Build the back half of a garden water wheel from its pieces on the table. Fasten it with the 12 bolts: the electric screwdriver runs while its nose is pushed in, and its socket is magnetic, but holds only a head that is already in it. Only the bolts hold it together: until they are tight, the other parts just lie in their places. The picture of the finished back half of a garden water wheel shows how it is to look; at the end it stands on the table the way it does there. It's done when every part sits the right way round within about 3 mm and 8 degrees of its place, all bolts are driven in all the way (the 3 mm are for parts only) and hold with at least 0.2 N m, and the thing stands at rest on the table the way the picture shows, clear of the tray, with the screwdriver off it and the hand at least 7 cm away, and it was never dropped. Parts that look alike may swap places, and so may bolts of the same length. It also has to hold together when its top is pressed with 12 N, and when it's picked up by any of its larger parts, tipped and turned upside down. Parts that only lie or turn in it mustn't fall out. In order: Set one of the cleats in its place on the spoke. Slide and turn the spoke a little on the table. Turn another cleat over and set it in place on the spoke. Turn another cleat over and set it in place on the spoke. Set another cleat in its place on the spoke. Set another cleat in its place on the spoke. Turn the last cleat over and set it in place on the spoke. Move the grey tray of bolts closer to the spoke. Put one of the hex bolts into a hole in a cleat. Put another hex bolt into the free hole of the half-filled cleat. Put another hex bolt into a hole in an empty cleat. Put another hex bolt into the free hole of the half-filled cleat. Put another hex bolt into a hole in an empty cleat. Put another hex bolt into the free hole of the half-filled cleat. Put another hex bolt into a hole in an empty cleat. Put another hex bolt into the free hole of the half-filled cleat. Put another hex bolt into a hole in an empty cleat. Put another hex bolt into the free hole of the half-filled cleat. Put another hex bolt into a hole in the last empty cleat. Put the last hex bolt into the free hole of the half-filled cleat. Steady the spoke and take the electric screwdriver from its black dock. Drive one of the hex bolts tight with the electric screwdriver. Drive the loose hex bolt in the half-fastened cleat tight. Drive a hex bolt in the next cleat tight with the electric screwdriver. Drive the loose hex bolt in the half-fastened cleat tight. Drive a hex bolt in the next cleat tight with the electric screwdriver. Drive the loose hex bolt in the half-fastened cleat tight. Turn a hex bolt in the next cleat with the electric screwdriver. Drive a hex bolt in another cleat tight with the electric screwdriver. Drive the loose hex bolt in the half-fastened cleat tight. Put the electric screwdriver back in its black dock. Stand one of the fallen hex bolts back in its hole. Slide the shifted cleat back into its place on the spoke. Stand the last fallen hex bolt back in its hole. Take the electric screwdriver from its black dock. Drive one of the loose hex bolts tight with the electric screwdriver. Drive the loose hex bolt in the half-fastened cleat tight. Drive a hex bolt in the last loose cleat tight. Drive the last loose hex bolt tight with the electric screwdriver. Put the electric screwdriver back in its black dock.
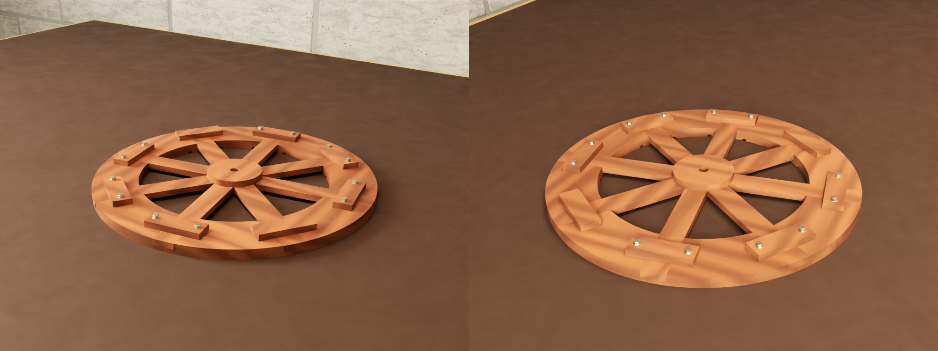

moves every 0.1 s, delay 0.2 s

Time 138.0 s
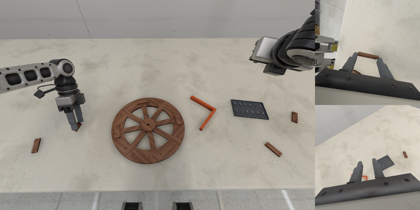C553 R581564343531567568591500459029e624540267 L426623319496585447480551584057e399545291 E500553

L518504485512512524500
L518505486515511523500e523502516
L517507487516510520500
L515510489515508517500
L512512491512506513500
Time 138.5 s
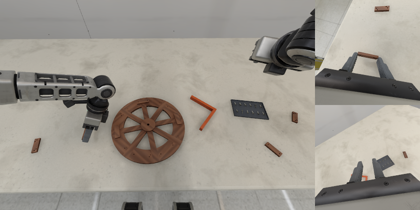C553 R581564343531567568591500459029e624540267 L437626310444579477484518597057e410546299 E500553

L508512494510505510500
L504511496506503506500
L502509498
L501506499501500500500
L500503500
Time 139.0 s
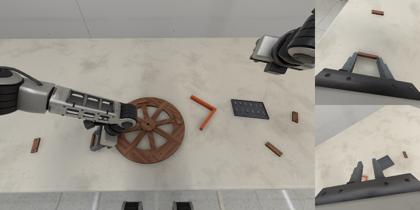C553 R577565337531567568591500459029e620541262 L437633303430571494491500600057e416554297 E500553

L500501500
hold
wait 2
L500501500500500500515
L500501500500500500510
L500500500
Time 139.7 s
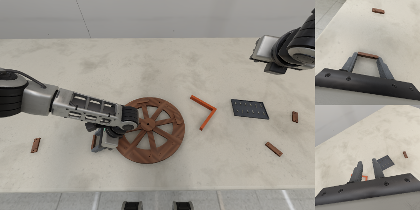C553 R577565337531567568591500459029e620541262 L437634302430571494491500600072e417554297 E500553

L500497500
L500494499
L500490499
L500487499
L500488499
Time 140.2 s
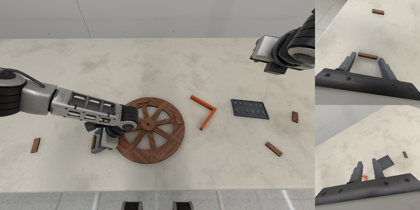C553 R577565337531567568591500459029e620541262 L437632302430571494491500600067e416553297 E500553

L500492500
L500496500
hold
hold
L500500500
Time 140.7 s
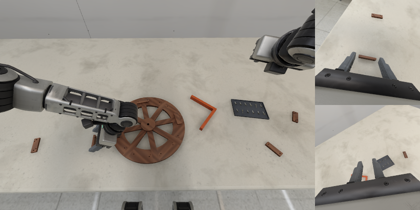C553 R577565337531567568591500459029e620541262 L437628302430571494491500600067e414551297 E500553

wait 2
L500499500
L500497500500500499500
L499495500500500495500
L499495500501500490500
L498495500502500484500
L497495500502500479505
L497496500502500474500e454481472
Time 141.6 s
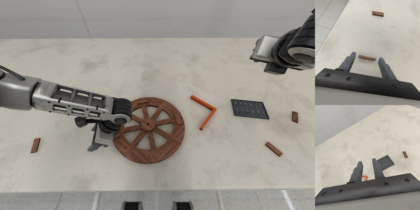C553 R577565337531567568591500459029e620541262 L437625302445583495491500600067e406547294 E500553

L498497501503500470500
L498498500503500469500
L497499500503500469500
L498500500503500468500
L499500499503500468503
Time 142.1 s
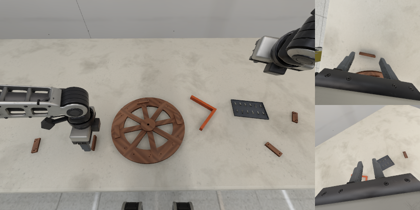C553 R581564343531567568591500459029e624540267 L439623306499600500491500600072e385538277 E500553

L499501499503500468500
L500503499503500469496
L499504501503500471500
L499504502503500473500
L499504501503500478500
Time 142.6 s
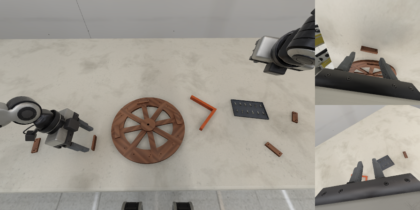C553 R581563343531567568591500459029e624540267 L439624306549587504491500600070e375536256 E500553

L500503500502500484500
L501503500501500490500
L502503501501500495500
hold
L500500499500500499500
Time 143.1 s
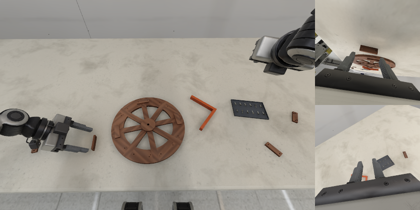C553 R581563343531567568591500459029e624540267 L438626307570571508490499599070e375539254 E500553

L500500499
hold
hold
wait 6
L500502500
L500505500
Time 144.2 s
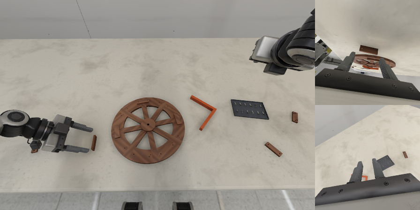C553 R581563343531567568591500459029e624540267 L438626306571570508490499599070e375539254 E500553

L499508500
L499511500
L500512500
L500511501
L499508500
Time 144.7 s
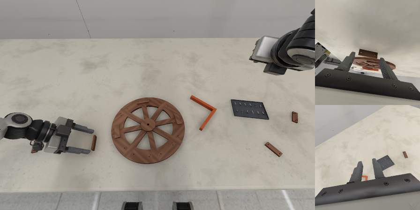C553 R581563343531567568591500459029e624540267 L438630306571570508490499599070e376542256 E500553

L499505500
L500503500
hold
hold
L500500500500500500476
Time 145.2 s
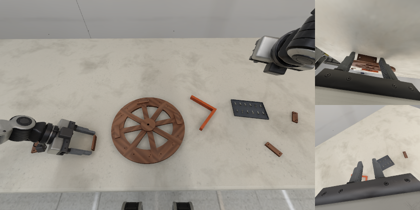C553 R581563343531567568591500459029e624540267 L438633307571570508490499599070e377543257 E500553

hold
hold
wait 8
L500498500500500501500
L500496500
L501492501502501504500
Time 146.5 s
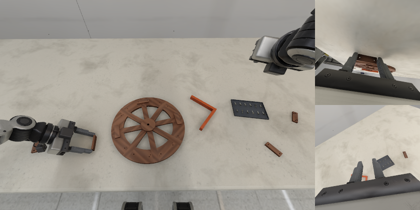C553 R581563343531567568591500459029e624540267 L438633307571570508490499599057e376543256 E500553

L502489502504502508500
L504487505505503513500
L507485509507504517500
L511487515508505520500
L514490519509505521500e507495524
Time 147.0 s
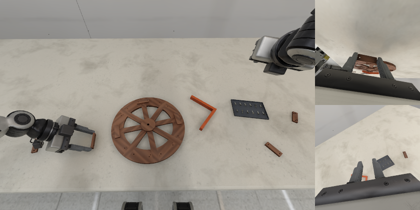C553 R581563343531566568591500459029e624540267 L439627308559580510494492599057e375538256 E500553

L516492521509506523500
L517495524509506525500
L518497527508506527500
L519498527508507528500
L519499527507508528500
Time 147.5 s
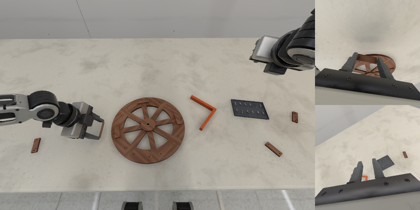C553 R577565337531566568591500459029e620541262 L446624316518596521516477596057e380540272 E500553

L518500527506507528500
L517501527505507528500
L516503526503507528500
L515505523502507528500e563506530
L513507519502506526500
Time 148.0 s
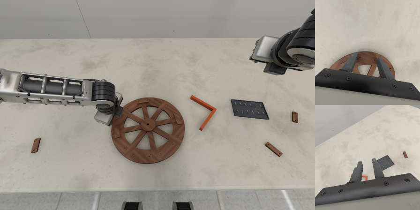C553 R581563343531567568591500459029e624540267 L459623336470590531541482590057e413542301 E500553

L511508515501505522500
L507510510500504517500
L504508506500503511500
L502506502500502506500
L500504500500501503500
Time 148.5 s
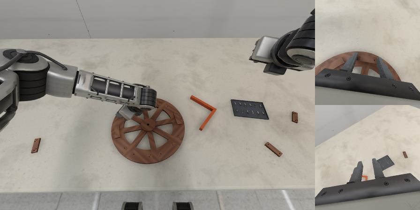C553 R581564343531567568591500459029e624540267 L464628343442573536552499585057e438548307 E500553

hold
hold
hold
hold
hold
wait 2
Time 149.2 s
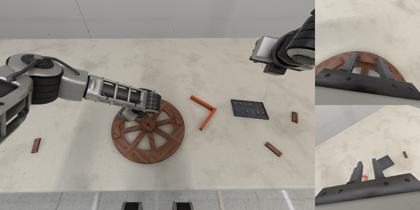C553 R581564343531567568591500459029e624540267 L464629343440571537553500585057e439549307 E500553

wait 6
L500501500
L500502500
hold
L500501500
L500501500500499500500
L500502500
L499502500
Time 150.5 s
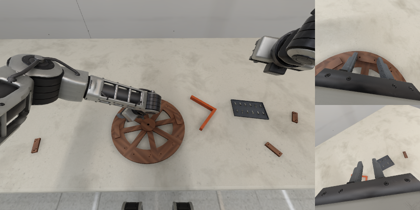C553 R581564343531567568591500459029e624540267 L464629343440571537552500585057e440550307 E500553

hold
hold
L500501499
hold
L500501499500500500500
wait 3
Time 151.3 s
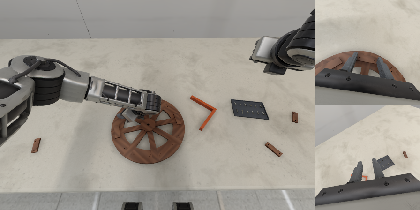C553 R581564343531567568591500459029e624540267 L464630343440571537552500585057e440550307 E500553

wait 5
L500501499499500500514
L500501499499500500510
hold
L500498501
L499495501
L500490501
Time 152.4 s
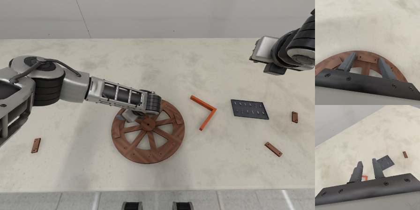C553 R581564343531567568591500459029e624540267 L464630343440571537552500585067e440550307 E500553

L501487500
L501488500
L501491500
L500495501
hold
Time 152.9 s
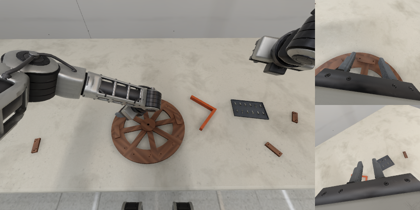C553 R581564343531566568591500459029e624540267 L464624343440571537552500585067e438547308 E500553

L500500500
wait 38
L499499500
L499497499
L495495498501499497500
L489494496501498494500e480489499
